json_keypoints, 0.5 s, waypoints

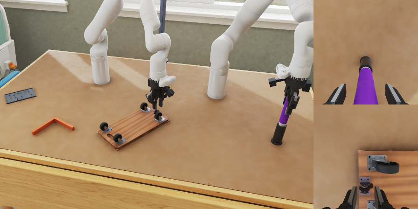R 317 63 73, 0 0 -100, 82 -58 0, 30. L 383 610 194, 0 0 -100, -100 0 0, 65. Camera 1430 303 868, -80 -18 -57, -22 98 0
{"right": {"points": [316.4, 62.2, 193.1, 296.5, 77.1, 73.1, 337.4, 48.3, 73.1]}, "left": {"points": [382.8, 610.8, 314.4, 340.3, 610.4, 194.5, 424.9, 610.5, 194.4]}}

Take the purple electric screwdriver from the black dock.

{"right": {"points": [315.5, -20.1, 214.4, 275.5, 14.6, 94.5, 355.9, -53.5, 94.2]}, "left": {"points": [382.6, 609.6, 311.3, 359.3, 610.3, 191.3, 406.1, 610.4, 191.3]}}
